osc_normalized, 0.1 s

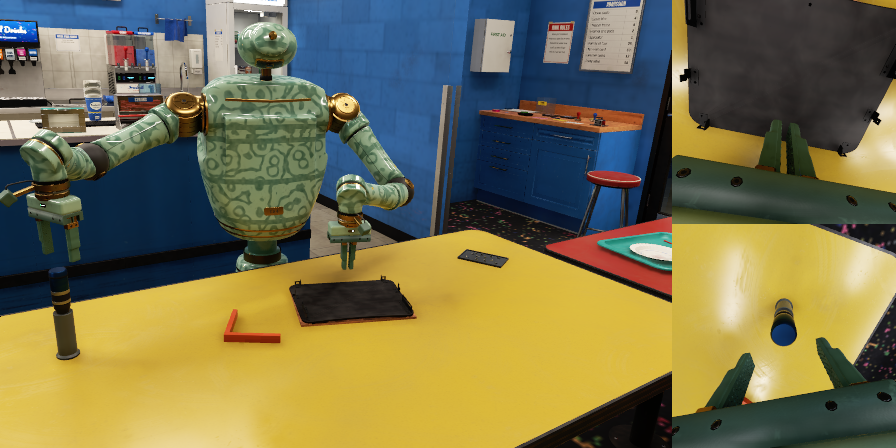R 496 -550 239, 0 1 -100, -76 -64 -1, 75. L 400 143 97, -3 0 -100, -15 -99 0, 8. Base. Camera 1709 -414 661, -89 35 -30, 36 93 3

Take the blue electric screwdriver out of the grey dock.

[0.005, -0.017, -0.014, 0.000, 0.000, 0.000, -0.36, -0.007, 0.144, 0.006, -0.018, -0.056, 0.000, 0.84, 0.000, 0.000, 0.000]
